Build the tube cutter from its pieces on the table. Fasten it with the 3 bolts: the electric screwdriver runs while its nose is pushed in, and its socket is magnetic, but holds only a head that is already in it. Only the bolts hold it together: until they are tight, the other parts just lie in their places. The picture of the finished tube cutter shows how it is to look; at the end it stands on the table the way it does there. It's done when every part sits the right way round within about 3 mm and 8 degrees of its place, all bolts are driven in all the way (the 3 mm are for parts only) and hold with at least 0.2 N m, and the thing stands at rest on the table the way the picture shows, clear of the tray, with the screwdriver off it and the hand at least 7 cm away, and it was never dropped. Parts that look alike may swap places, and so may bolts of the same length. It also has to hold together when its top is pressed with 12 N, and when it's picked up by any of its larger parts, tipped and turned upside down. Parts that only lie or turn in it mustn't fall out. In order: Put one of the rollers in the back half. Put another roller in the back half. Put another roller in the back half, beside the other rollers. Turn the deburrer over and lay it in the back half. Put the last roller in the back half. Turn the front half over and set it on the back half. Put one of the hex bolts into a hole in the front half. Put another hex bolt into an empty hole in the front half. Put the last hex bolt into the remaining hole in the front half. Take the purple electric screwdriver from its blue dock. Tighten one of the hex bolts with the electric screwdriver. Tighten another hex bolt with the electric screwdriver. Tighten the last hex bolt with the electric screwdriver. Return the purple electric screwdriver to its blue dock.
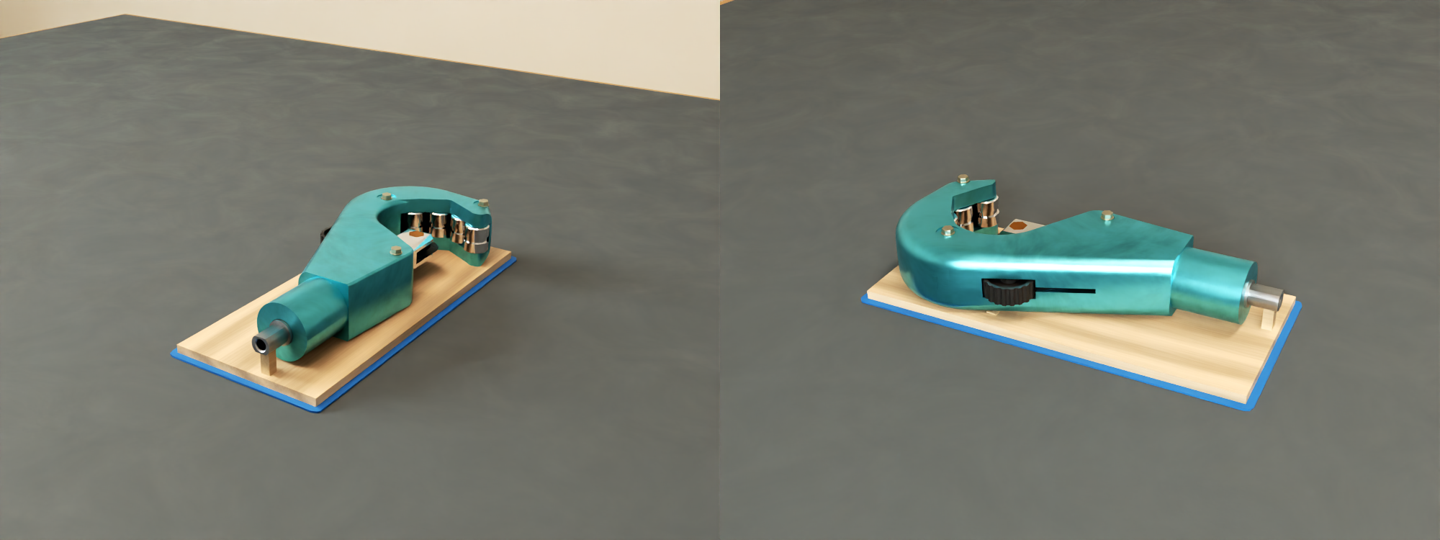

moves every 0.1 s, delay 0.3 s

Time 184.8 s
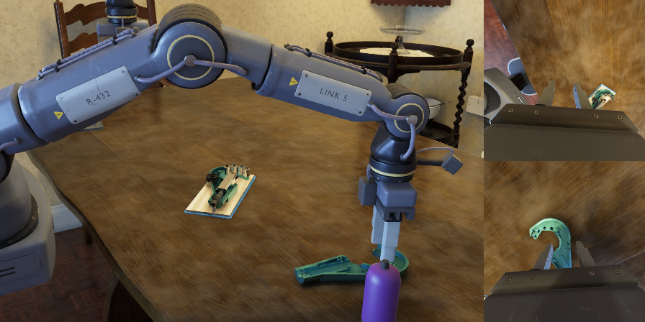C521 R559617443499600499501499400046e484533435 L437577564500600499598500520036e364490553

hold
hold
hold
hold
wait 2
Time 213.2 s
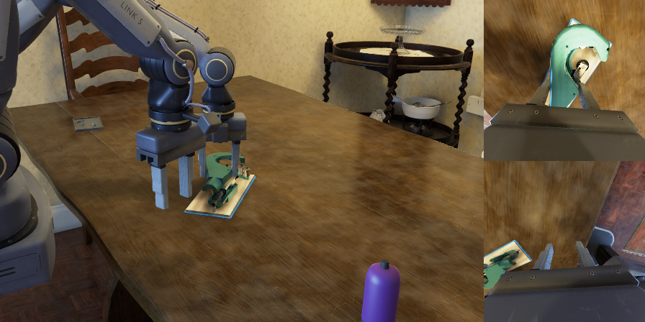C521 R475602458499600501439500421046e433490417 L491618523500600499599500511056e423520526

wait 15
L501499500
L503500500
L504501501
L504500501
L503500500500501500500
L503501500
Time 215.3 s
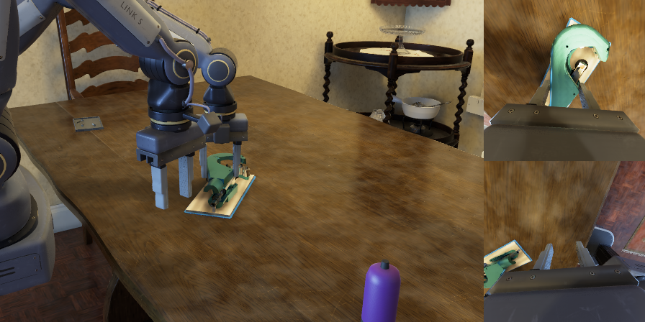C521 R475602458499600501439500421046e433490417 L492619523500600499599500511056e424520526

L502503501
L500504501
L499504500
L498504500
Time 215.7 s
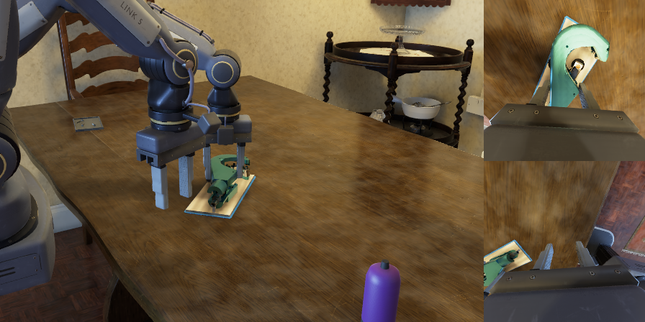C521 R475602458499600501439500421046e433490417 L494619523500600499599500510056e425522526

L498504500
L499505500
L499505500499500499500
L499505500
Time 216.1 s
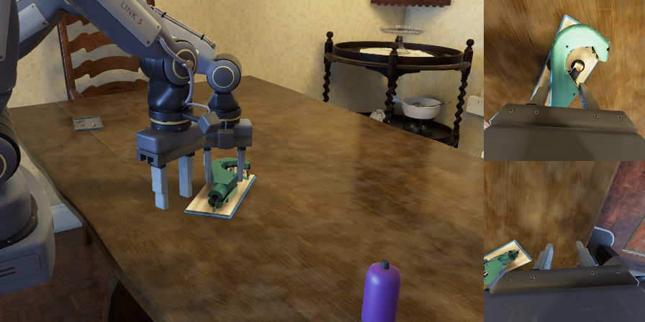C521 R475601458499600501439500421046e433490417 L494622523500600499599500510056e426524526

hold
hold
L499499500
hold
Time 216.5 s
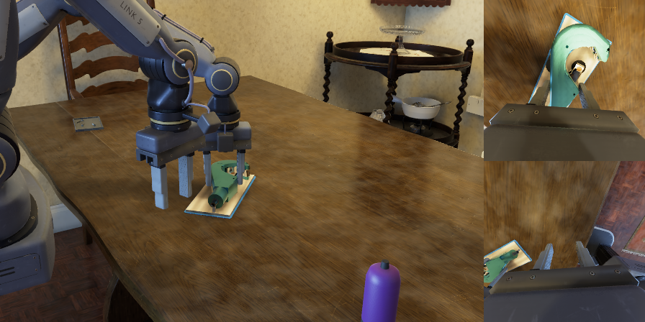C521 R474601458499600501439500421046e433490417 L494623523501600498599499511056e426524526

hold
hold
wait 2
L499500500500500500515
L499500500500500501512
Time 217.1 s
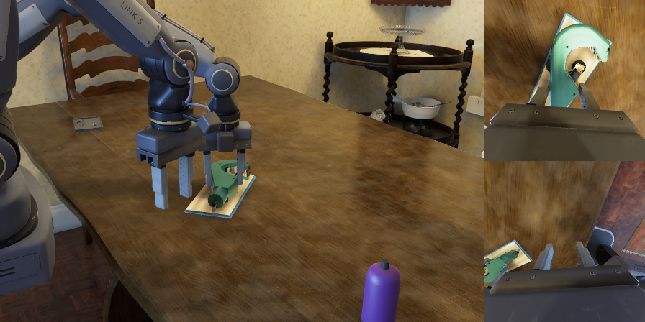C521 R475601458499600501439500421046e433490417 L494623523501600498599499511056e426524526

hold
hold
L498499501
hold
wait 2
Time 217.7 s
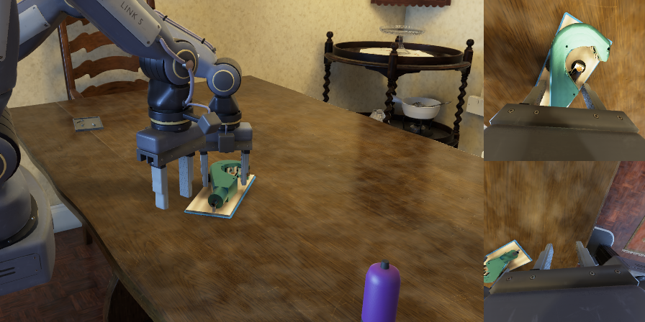C521 R475602458499600501439500421046e433490417 L494623522500600498599500511068e426525526

hold
hold
hold
hold
L499499500
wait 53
R499499500500499500512 L499498500
R501497497500496500500 L499493500
R505494493500492500500 L499485501500501499460
R512489484500486500500 L496474504500503499460
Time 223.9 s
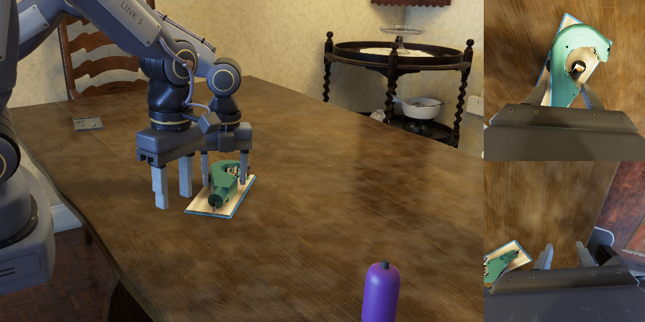C521 R475601457499600501439500421046e433490417 L494623523500600498599500511068e426525526

R518484474500481500500 L492466510500505500460
R523480465500479499500 L482467523500508500500
R526479461500478500500 L472476535500511500500
R527477459499477500500 L466484543500512500460
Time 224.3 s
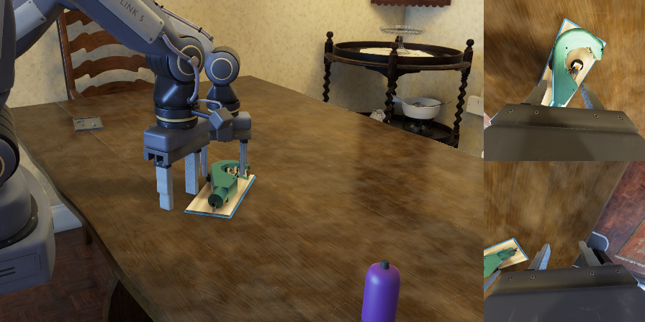C521 R478599453498600501452500412058e431489416 L493616524501600498600499508068e424521527

R528477459499478500500 L466488544500512500471
R528477460500479499500 L466492543500511501500
R528477460500479500500 L466494543500510501500
R530477460500479500500 L466497544500510500500
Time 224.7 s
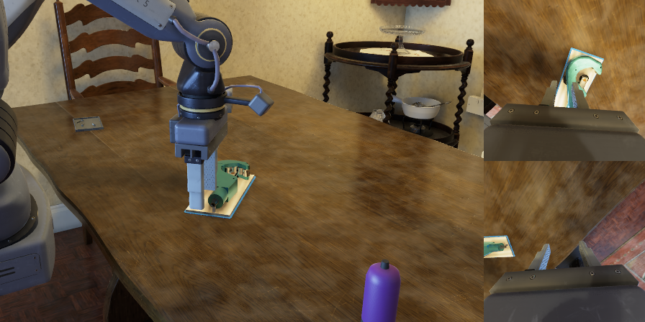C521 R491588434498600500485500401058e427489413 L481606541501600498600499491028e412509538

R531478459499479500500 L466498545500510500500
R531479460499479499500 L466500545500510500500
R531479460499478499500 L465500546501510500500
R530480460500479499500 L465501544501510500500
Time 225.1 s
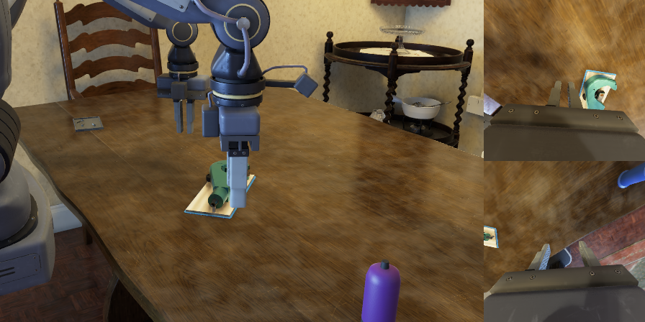C521 R503579417498600500514500401058e431490413 L468605559501600498597499476013e402504549

R531481457500479500500 L465501543500510501500
R530482456500478500500 L466501543500510501500
R530483457499478499500 L467501543500510500500
R530484457499478499500 L467501543500510500500
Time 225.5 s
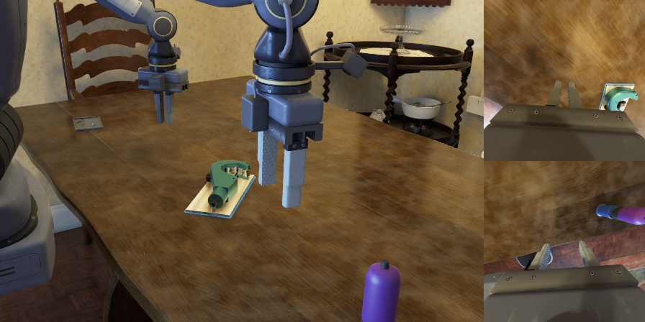C521 R516571400498600499543500410058e441494412 L454605578501600498593499462013e392502558

R531486456500477499500 L466501543500509500500
R530493458500476500500 L466501544501509500500
R527500462499476500500 L466502545501510500500
R519510474499480499500 L467503545500510500500
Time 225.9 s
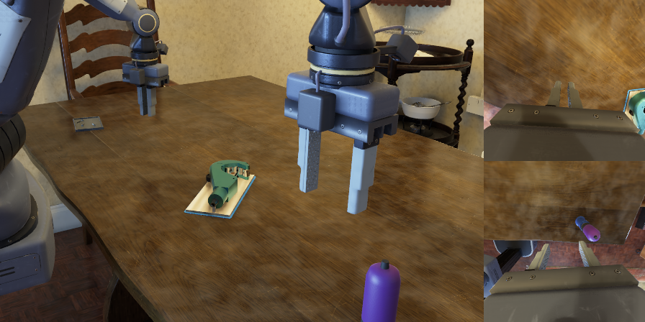C521 R527565384498600498567500425058e451501410 L442606593500600498587499451013e385502564

R511517485500485499500 L466504544500510500500
R504516494500492499500 L466503543500510500500
R501512498 L466502544500510500500
R499506500 L466504545500511500500
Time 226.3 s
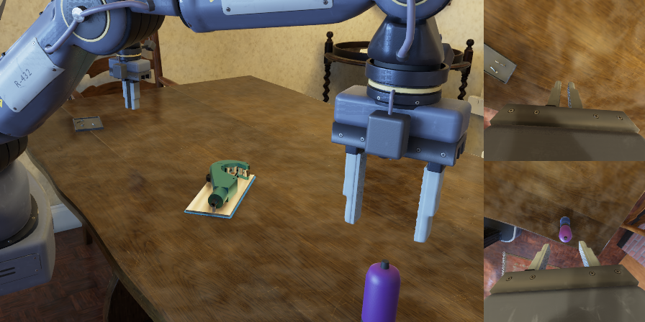C521 R536567370499600498586500449058e466517403 L429607612501600498579498439013e378504571

L466505544501511500500
L467505541501511500500
L471504535500510500500
L475503530500509500500
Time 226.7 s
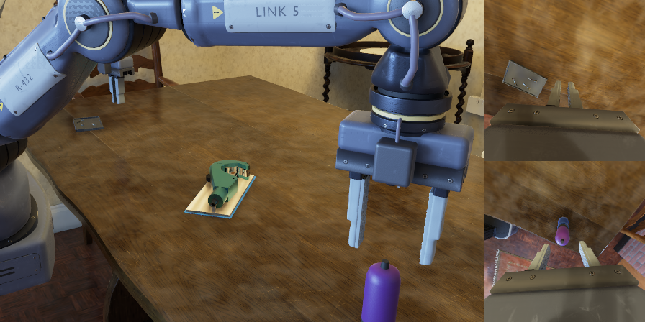C521 R537572369499600498588500453058e467519402 L416609631501600498569498427013e373508578

L480503524501508500500
L486501516501507500500
L491500510500505500500
L495500505500503500500
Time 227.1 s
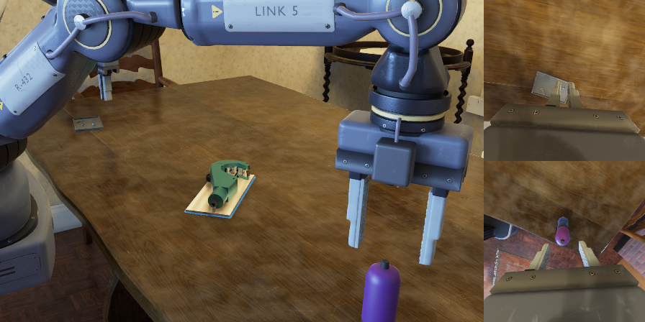C521 R537572369499600498588500453058e467519402 L405610645501600498558498419013e369514585

hold
hold
hold
hold
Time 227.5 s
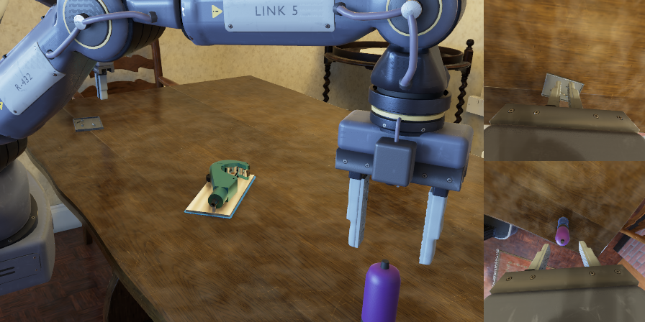C521 R537572369499600498588500453058e466518402 L402611649501600499552499415013e367517587

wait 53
L499499500501499500500
L499499500502495501500
L498500499505490502500
L497501498509483504500
L495502495513477504500
L495502493516472504500e513484482
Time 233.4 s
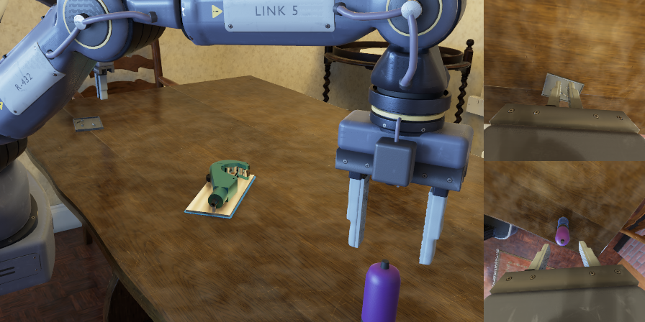C521 R537572369499600498588500453058e466518402 L402611649500600501557501418013e368515586

L494502491518469503500
L494503491520468501500
L494504490521469499500
L495505489522468498500
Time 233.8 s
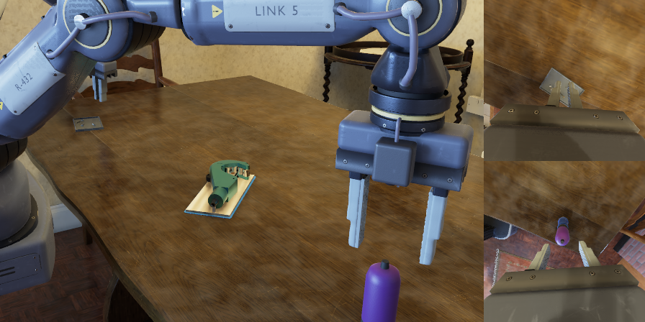C521 R537572369499600498588500453058e466518402 L400612647492598516577516439013e371510581

L495505490523470496500
L495505490524471494500
L494505491524473493500
L495505492524475492500
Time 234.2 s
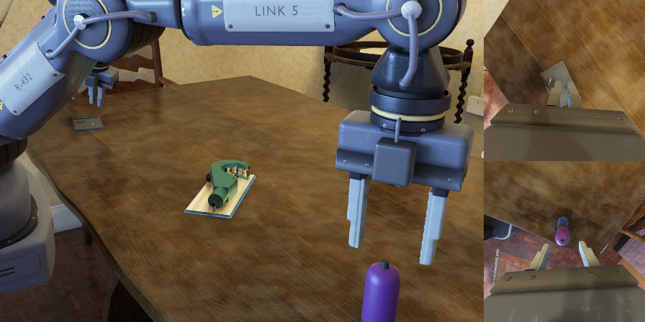C521 R537572369500600498588499453058e466518402 L398613643480591537595527485013e383506571

L495506494522478492500
L496506496518483493500
L497507499514488494500
L498508500
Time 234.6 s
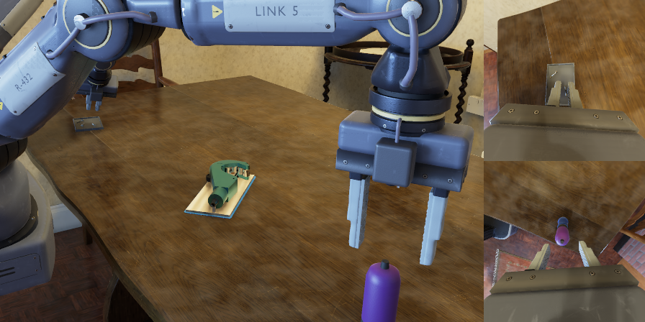C521 R537572369499600498588499453058e466518402 L396616639469575558593512535013e413515551

L499508500
L499505500500500500500
hold
hold
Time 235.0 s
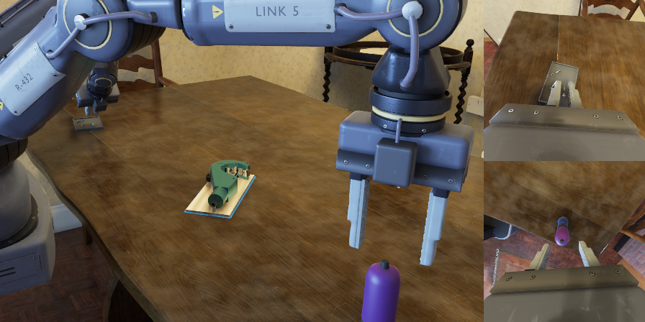C521 R537572369499600498588500453058e466518402 L395618639465567565588499548013e422524545

hold
hold
hold
hold
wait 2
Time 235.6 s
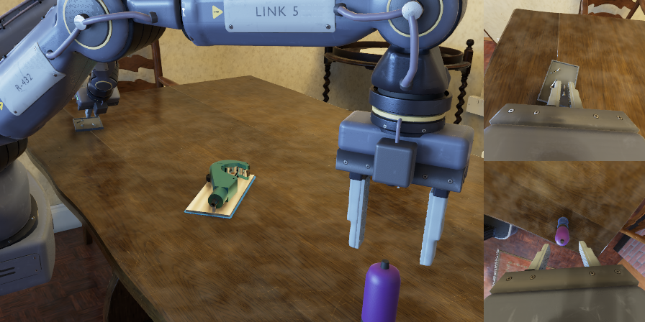C521 R537572369499600498588500453058e466518402 L395620639465567565588500548013e423525545

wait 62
L499502500
L499503500500499500500
L500504501
L500504501500499500500
L499504500500499500500
L499504499
L499505499500499500500
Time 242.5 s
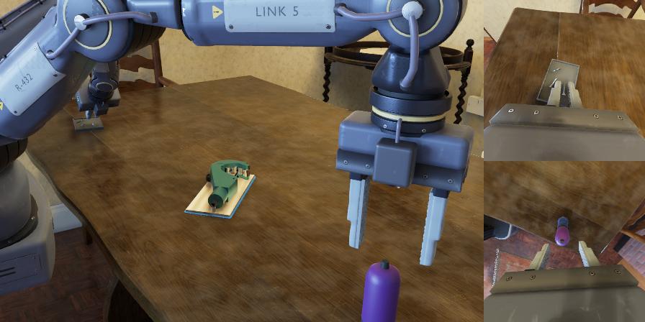C521 R537572369499600498588500453058e466518402 L395621639464567565587500549013e423527546

L499505500
L499505500
L499504500
L500504500
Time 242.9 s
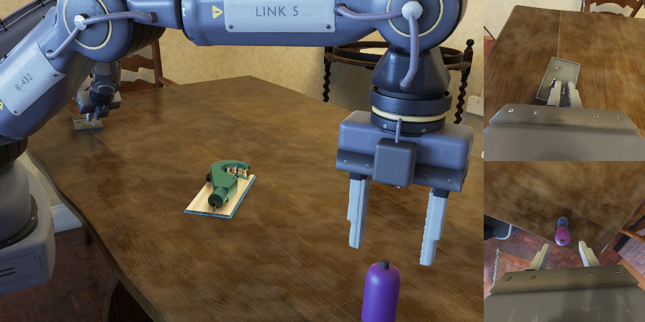C521 R537572369499600498588500453058e466518402 L395623638463567564586500550013e424528546

L500505500
L499505500
L498505501
L499505501
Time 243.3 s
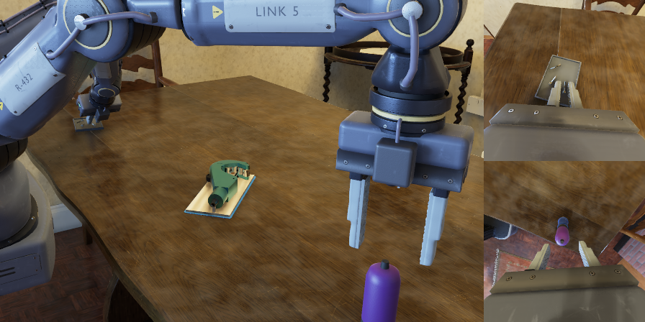C521 R537572369499600498588500453058e466518402 L395624638463567564586500550013e425530546

L499505501
L499500500
hold
hold
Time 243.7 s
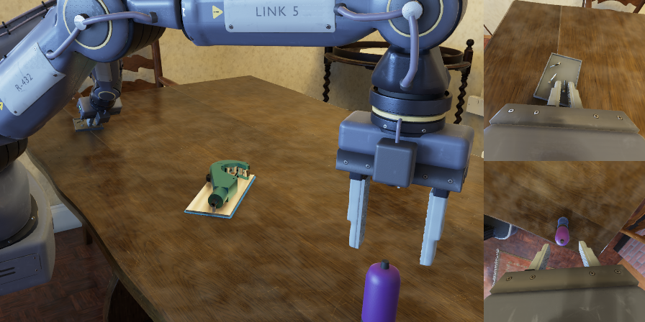C521 R537572369499600498588500453058e466518402 L395626639462567564586500551013e426532546

hold
hold
hold
hold
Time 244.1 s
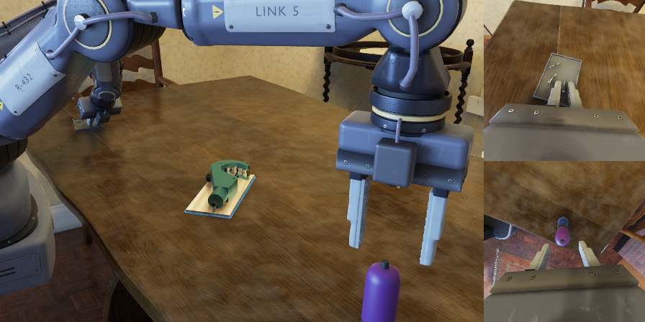C521 R537572369499600498588500453058e466518402 L395626639463567564586500550013e426532546

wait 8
L499500500500500500487
hold
hold
L499500500500500499500
hold
hold
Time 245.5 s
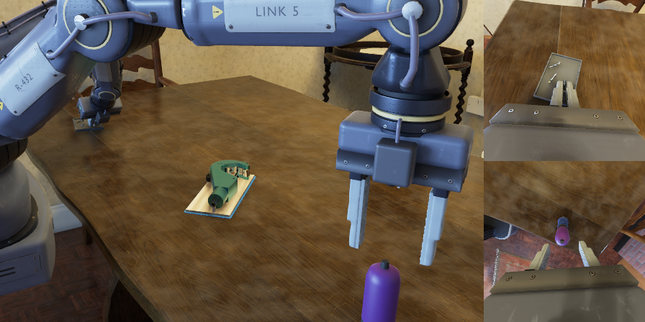C521 R537572369499600498588500453058e466518402 L395626638463567564586500551006e426531546

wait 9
L499496501
L499490500
L503481496498499497500
L508472488495499494500
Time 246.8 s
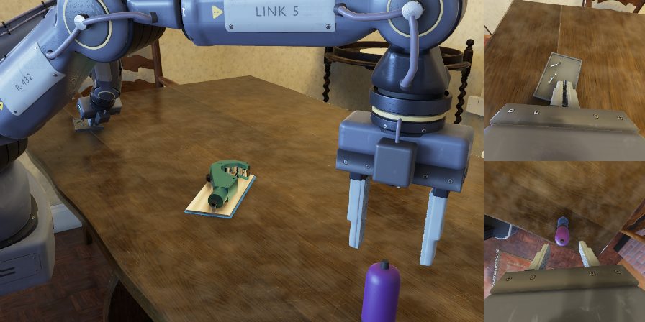C521 R537572369499600498588500453058e466518402 L395626639463567564586499550006e426531546

L517471478492498490500
L526475468490497488500
L533480462489497487500
L536483458489497487500
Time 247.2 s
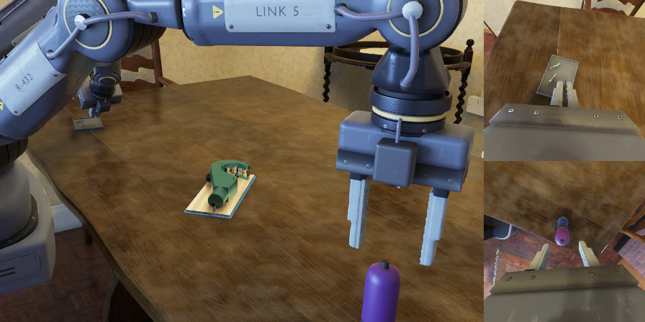C521 R537572369499600498588500453058e466518402 L399616634468574559585496552006e416515545

L536487457489497488500
L537488457489497488500
L539490457489497488500e477484498
L539492457489497489500
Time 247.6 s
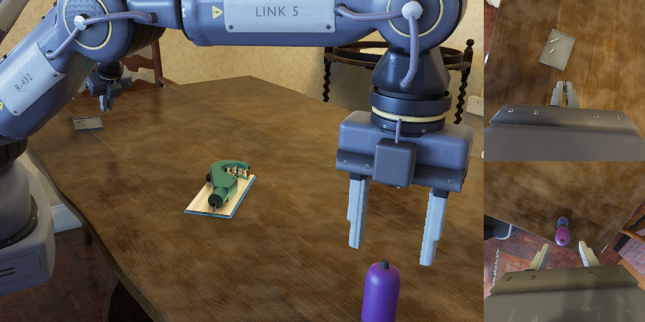C521 R537572369499600498588500453058e466518402 L414609616480587545582489556006e401501542

L539493457489497489500
L539494456489497489500
L539495455489497489500
L537496457489497490500
